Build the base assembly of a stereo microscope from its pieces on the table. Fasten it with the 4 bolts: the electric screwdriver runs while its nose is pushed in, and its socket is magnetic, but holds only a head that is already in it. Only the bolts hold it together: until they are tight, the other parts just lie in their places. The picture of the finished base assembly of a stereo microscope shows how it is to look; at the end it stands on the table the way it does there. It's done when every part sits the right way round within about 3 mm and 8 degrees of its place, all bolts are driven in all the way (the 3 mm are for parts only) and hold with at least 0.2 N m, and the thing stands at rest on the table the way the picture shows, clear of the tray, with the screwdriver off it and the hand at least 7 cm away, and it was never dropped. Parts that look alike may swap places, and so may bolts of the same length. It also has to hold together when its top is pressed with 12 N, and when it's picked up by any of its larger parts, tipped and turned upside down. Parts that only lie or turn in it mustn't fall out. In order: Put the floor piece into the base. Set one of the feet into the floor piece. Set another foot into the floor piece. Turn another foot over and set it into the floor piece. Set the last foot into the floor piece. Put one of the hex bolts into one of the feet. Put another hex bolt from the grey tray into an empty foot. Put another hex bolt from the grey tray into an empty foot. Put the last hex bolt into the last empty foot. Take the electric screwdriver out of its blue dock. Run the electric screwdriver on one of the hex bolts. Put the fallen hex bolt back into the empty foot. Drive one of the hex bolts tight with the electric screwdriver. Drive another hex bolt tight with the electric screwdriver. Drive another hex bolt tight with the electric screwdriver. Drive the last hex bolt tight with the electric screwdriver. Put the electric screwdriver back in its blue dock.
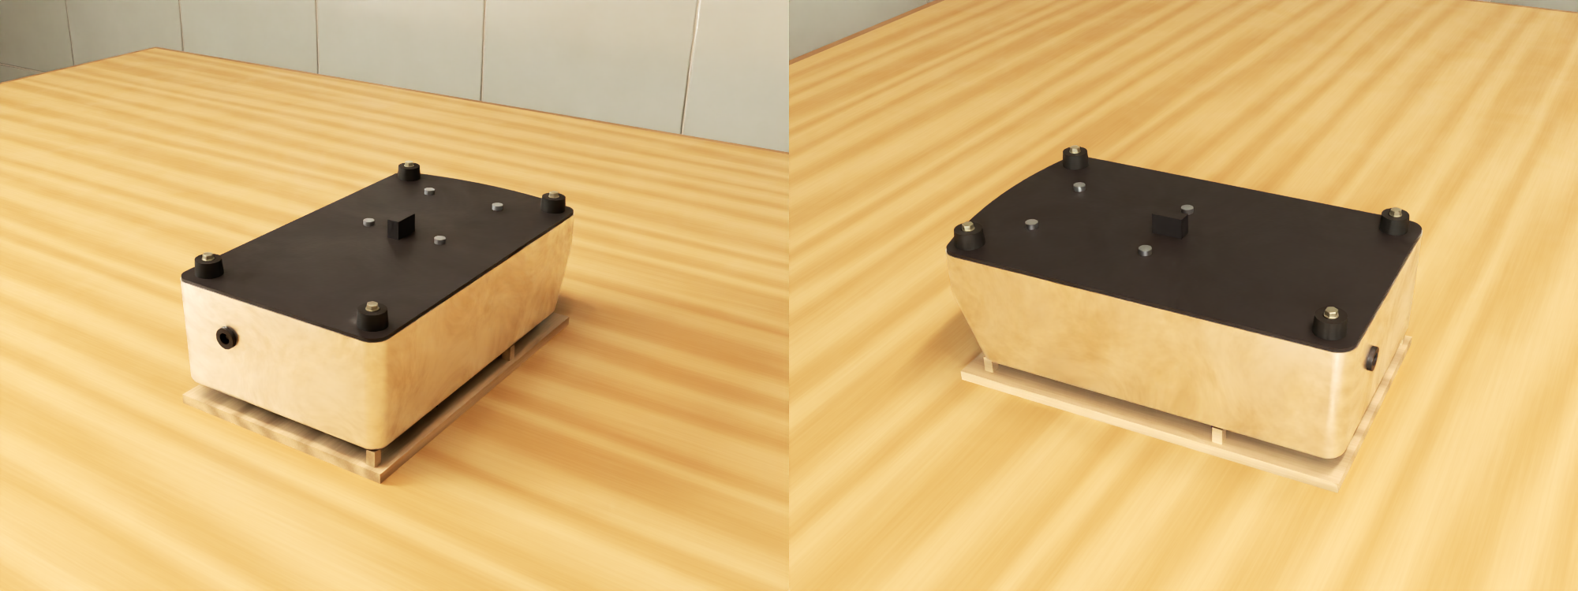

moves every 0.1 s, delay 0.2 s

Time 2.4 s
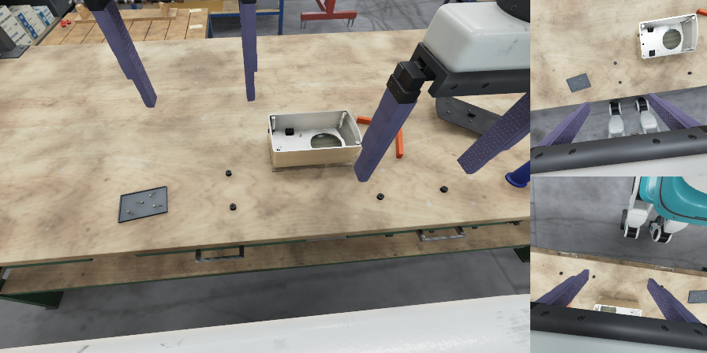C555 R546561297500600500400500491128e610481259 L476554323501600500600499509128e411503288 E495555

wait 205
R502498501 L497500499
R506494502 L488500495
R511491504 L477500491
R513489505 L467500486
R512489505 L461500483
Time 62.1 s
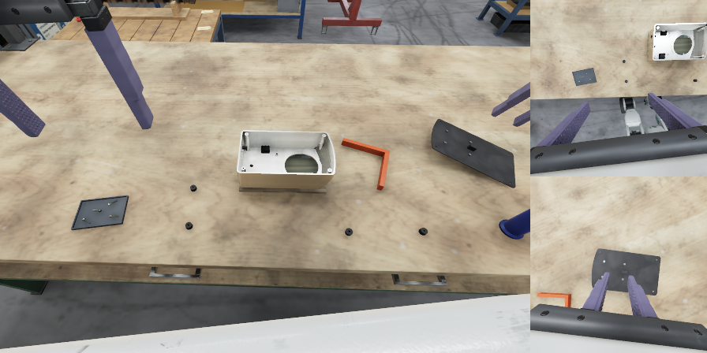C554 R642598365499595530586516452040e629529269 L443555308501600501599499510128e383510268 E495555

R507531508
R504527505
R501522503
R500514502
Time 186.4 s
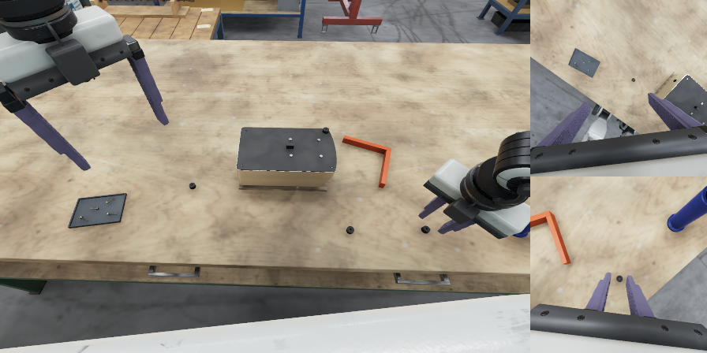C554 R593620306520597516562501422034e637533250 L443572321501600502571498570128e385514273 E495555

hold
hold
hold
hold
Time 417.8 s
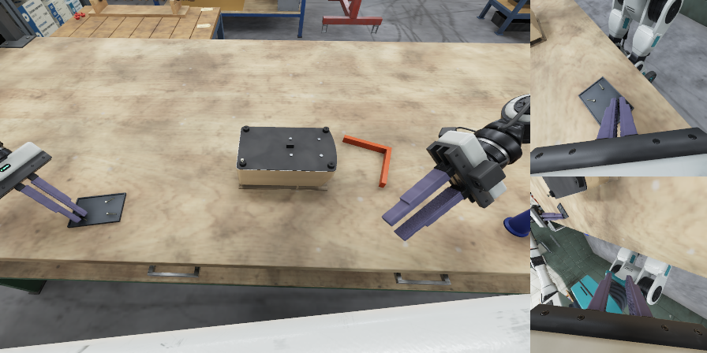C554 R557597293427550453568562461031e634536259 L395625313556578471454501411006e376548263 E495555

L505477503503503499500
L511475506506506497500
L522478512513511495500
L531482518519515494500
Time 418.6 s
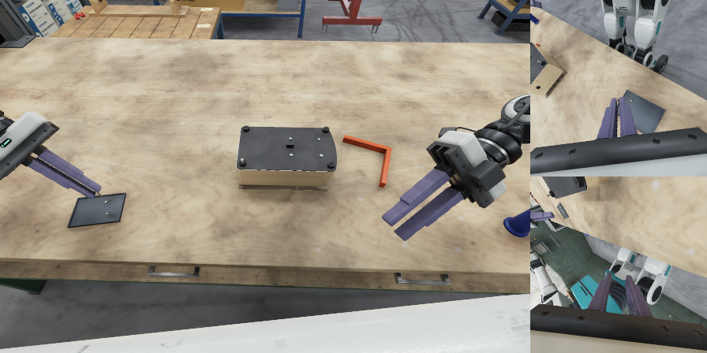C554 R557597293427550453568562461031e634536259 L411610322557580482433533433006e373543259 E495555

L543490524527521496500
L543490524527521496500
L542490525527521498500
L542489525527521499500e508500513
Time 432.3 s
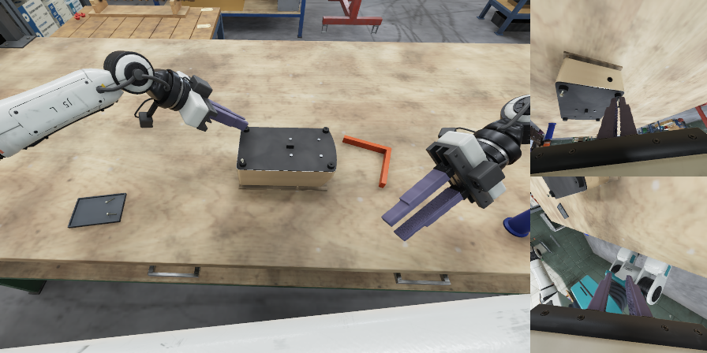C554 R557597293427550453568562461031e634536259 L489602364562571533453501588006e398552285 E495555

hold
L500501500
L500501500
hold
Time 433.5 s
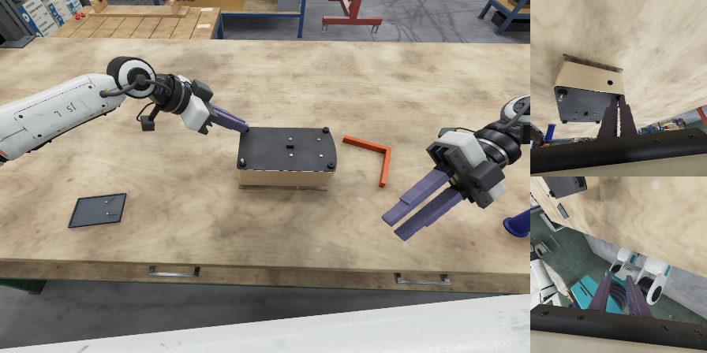C554 R557597293427550453568562461031e634536259 L489604364562571533453501588006e398553285 E495555

hold
L500501500
L500501500
hold
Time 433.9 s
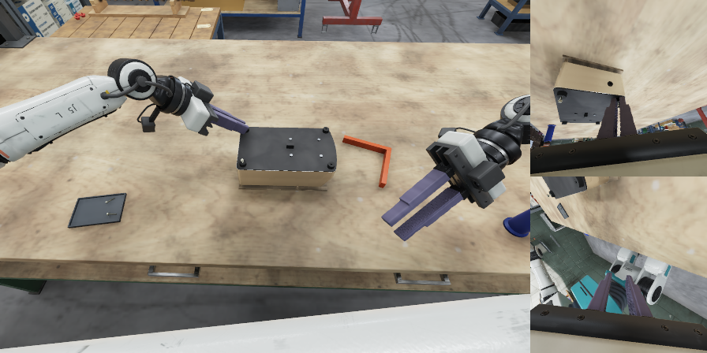C554 R557597293427550453568562461031e634536259 L488605364562571533453501588006e398553285 E495555

L500502500
hold
hold
hold
hold
hold
L500502500
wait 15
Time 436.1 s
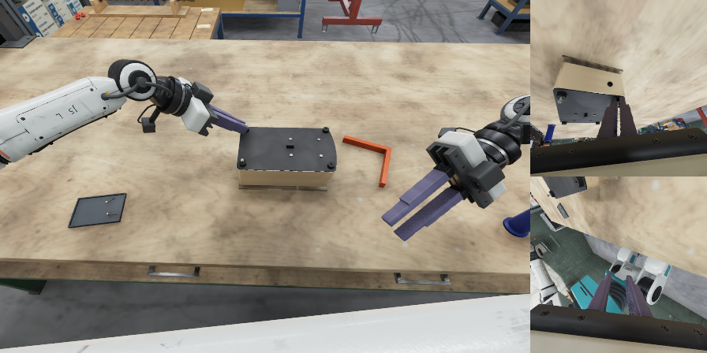C554 R557597293427550453568562461031e634536260 L489605364562571533453501588006e398554285 E495555

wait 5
L500503500
hold
L501503501
L500502501
hold
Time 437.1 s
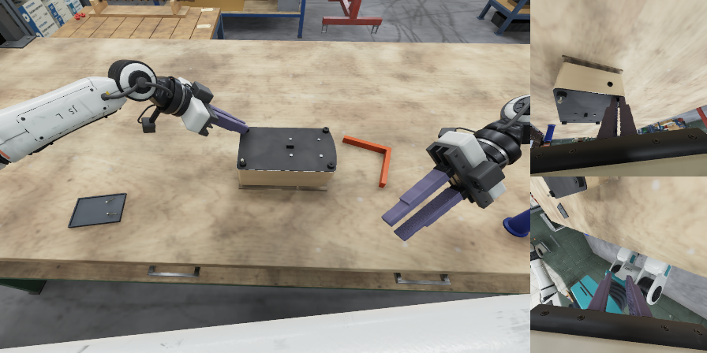C554 R557597293427550453568562461031e634536260 L489605364562571533453500588006e398554285 E495555

L499502501
hold
L499502500
hold
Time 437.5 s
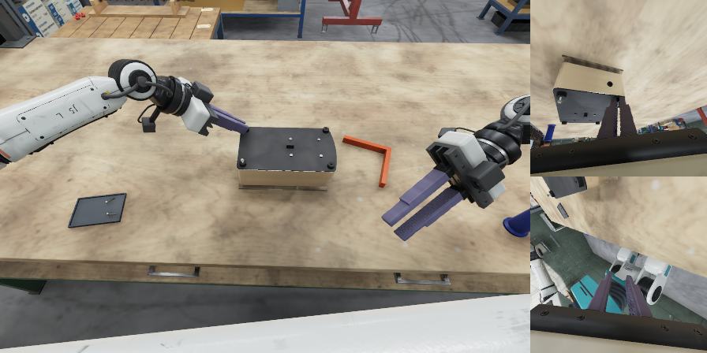C554 R557597293427550453568562461031e634536260 L489605364562571533453501588006e399554285 E495555

L499502499
hold
L500503499
hold
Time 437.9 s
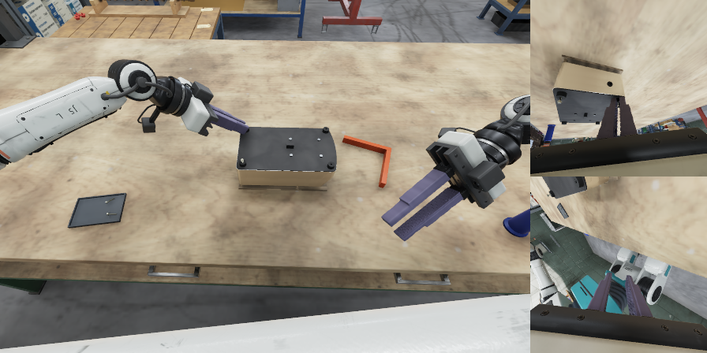C554 R557597293427550453568562461031e634536260 L488605364562571533453500588006e398554285 E495555

L501503499
hold
hold
L501503500
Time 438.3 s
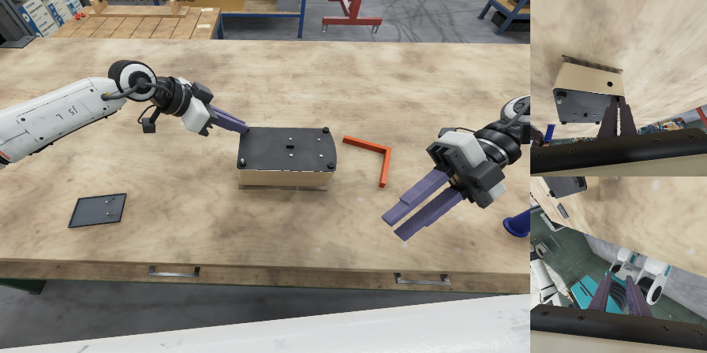C554 R557597293427550453568562461031e634536260 L489605364562571533453500588006e398554284 E495555

hold
L500502500
L500503500
hold
hold
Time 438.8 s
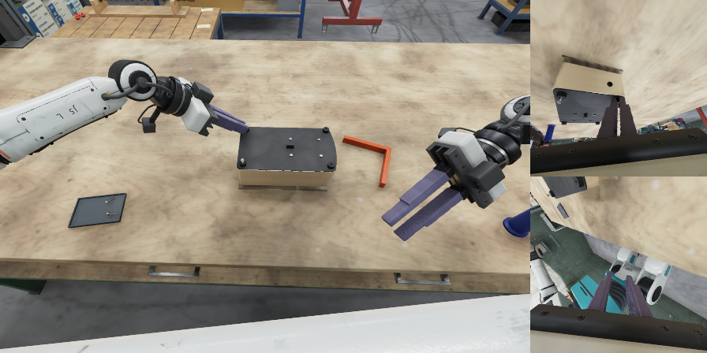C554 R557597293427550453568562461031e634536260 L489605364562571533453500588006e399554285 E495555

hold
hold
hold
hold
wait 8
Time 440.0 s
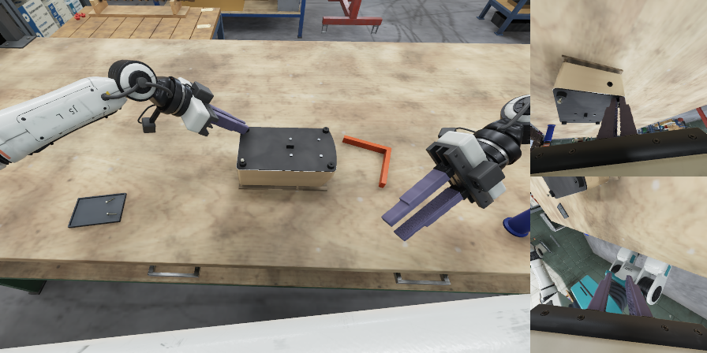C554 R557597293427550453568562461031e634536260 L489605364562571533453500588006e399554285 E495555

hold
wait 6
L500503500500500500516
hold
hold
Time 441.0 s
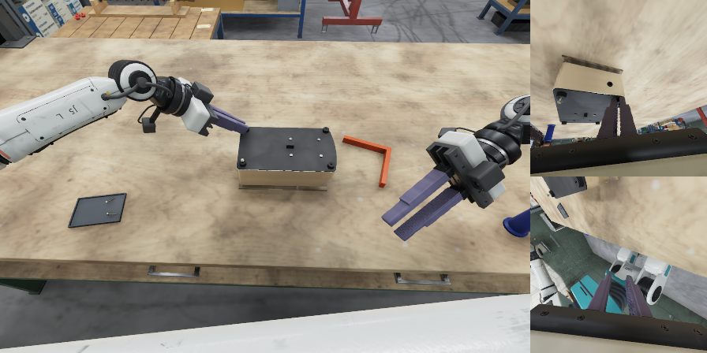C554 R557597293427550453568562461031e634536260 L489605364562571533453500588006e399554285 E495555

hold
hold
L501502499
hold
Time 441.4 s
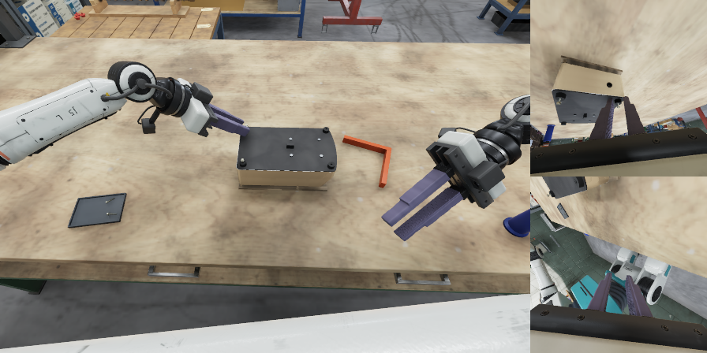C554 R557597293427550453568562461031e634536260 L488605364562571533452500588022e398554284 E495555

hold
hold
hold
hold
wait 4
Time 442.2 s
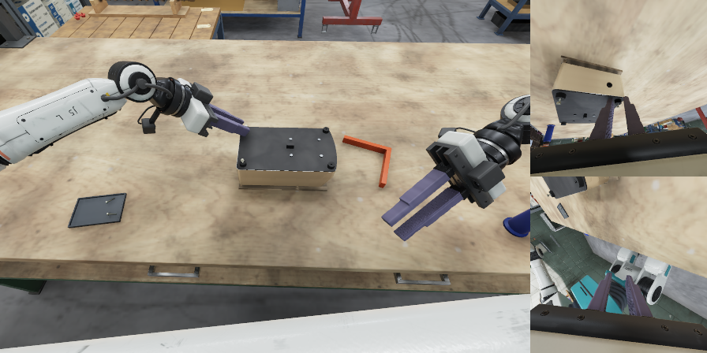C554 R557597293427550453568562461031e634536260 L488605364562571533452500588022e398554284 E495555

hold
hold
hold
hold
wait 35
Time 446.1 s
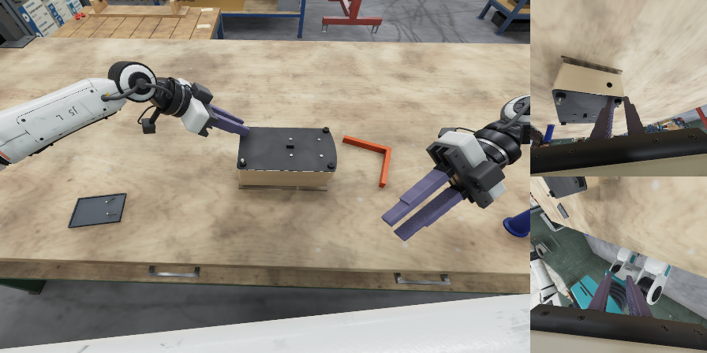C554 R557597293427550453568562461031e634536260 L488605364562571533452500588022e398554284 E495555

hold
hold
hold
hold
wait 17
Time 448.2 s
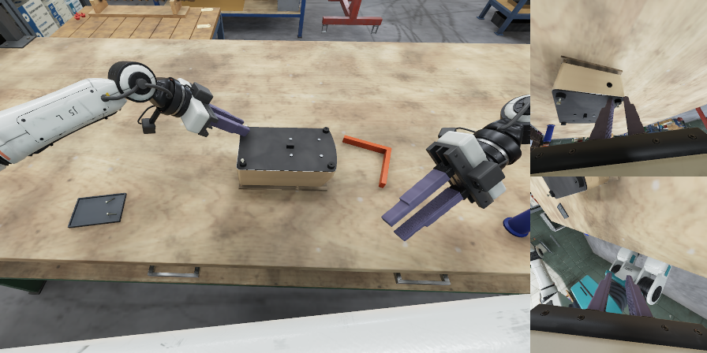C554 R557597293427550453568562461031e634536260 L488605364562571533452500588022e398554284 E495555

hold
hold
hold
hold
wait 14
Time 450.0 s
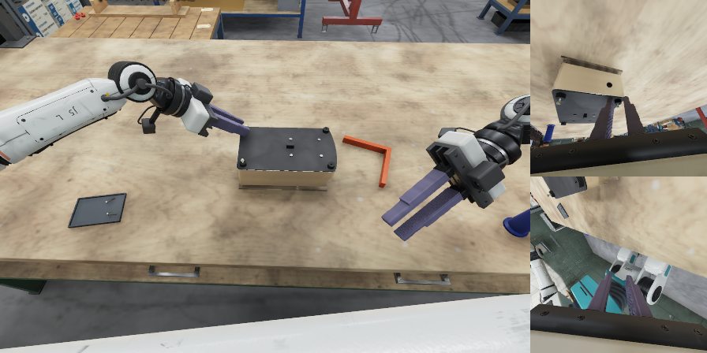C554 R557597293427550453568562461031e634536260 L488605364562571533452500588022e398554284 E495555

hold
hold
hold
hold
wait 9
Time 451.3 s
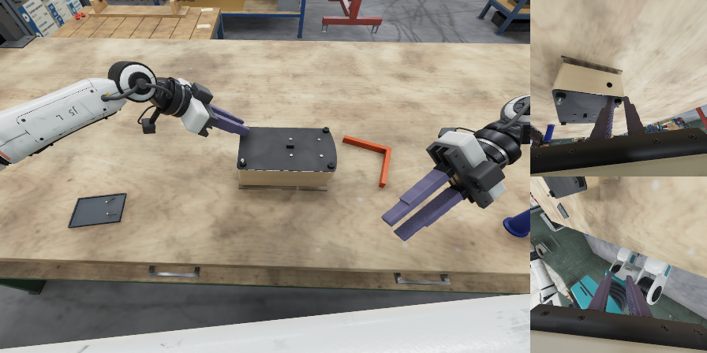C554 R557597293427550453568562461031e634536260 L488605364562571533452500588022e398554284 E495555

hold
hold
hold
hold
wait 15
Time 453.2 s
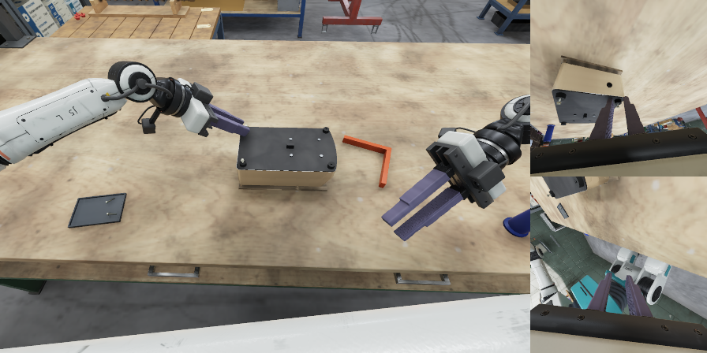C554 R557597293427550453568562461031e634536260 L488605364562571533452500588022e398554284 E495555

hold
hold
hold
hold
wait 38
